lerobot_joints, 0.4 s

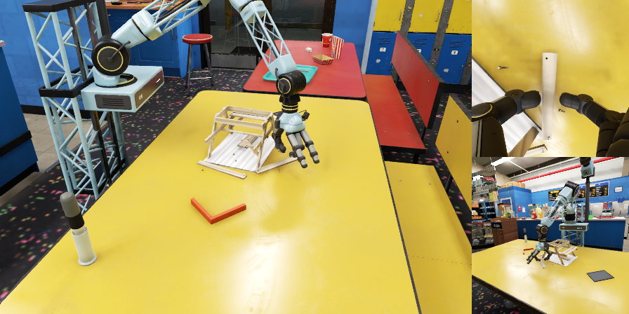R joints -19 55 -33 99 41 38 13, 749 -71 41, 1 -5 -100, 67 -74 5, 28, tips 0 -27 158, 30 124 157, 0 24 160, -30 125 156. Torso joints 509. Base. Camera 729 -1325 729, -13 86 -49, 99 14 -1
{"j1.pos": -19.2, "j2.pos": 54.6, "j3.pos": -33.4, "j4.pos": 98.8, "j5.pos": 40.7, "j6.pos": 37.8, "j7.pos": 12.8, "grip.pos": 18, "thumb_x.pos": 0.0, "thumb_y.pos": -26.6, "thumb_z.pos": 157.8, "index_x.pos": 30.3, "index_y.pos": 124.3, "index_z.pos": 156.7, "middle_x.pos": 0.0, "middle_y.pos": 24.2, "middle_z.pos": 160.2, "ring_x.pos": -30.3, "ring_y.pos": 125.0, "ring_z.pos": 156.5, "t1.pos": 509.0, "forward.pos": 0.0, "left.pos": 0.0, "turn_left.pos": 0.0}

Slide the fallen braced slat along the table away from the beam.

{"j1.pos": -18.8, "j2.pos": 56.2, "j3.pos": -32.4, "j4.pos": 98.5, "j5.pos": 41.0, "j6.pos": 36.6, "j7.pos": 12.4, "grip.pos": 18, "thumb_x.pos": 0.0, "thumb_y.pos": -26.6, "thumb_z.pos": 157.8, "index_x.pos": 30.3, "index_y.pos": 123.4, "index_z.pos": 157.4, "middle_x.pos": 0.0, "middle_y.pos": 24.3, "middle_z.pos": 160.1, "ring_x.pos": -30.3, "ring_y.pos": 125.1, "ring_z.pos": 156.4, "t1.pos": 509.0, "forward.pos": 0.0, "left.pos": 0.1, "turn_left.pos": 0.0}
